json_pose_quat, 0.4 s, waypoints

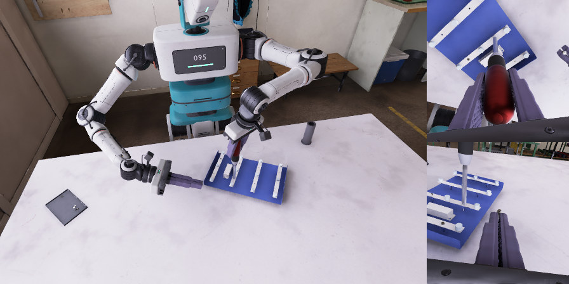R 486 -72 87, 25 93 -26, 97 -26 0, 2. L 439 70 189, -24 -14 -96, 51 -86 0, 35. Base. Camera 1037 -87 801, -73 10 -68, 17 98 -4
{"right": {"position": [0.486, -0.072, 0.087], "rotation": [0.370, -0.629, -0.484, -0.483], "gripper": 0.002}, "left": {"position": [0.439, 0.070, 0.189], "rotation": [0.037, 0.955, 0.261, -0.136], "gripper": 0.035}, "base": [0.000, 0.000, 0.000]}

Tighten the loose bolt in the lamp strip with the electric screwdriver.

{"right": {"position": [0.487, -0.072, 0.086], "gripper": 0.000}, "left": {"position": [0.441, 0.071, 0.184], "rotation": [0.036, 0.956, 0.262, -0.130], "gripper": 0.025}}
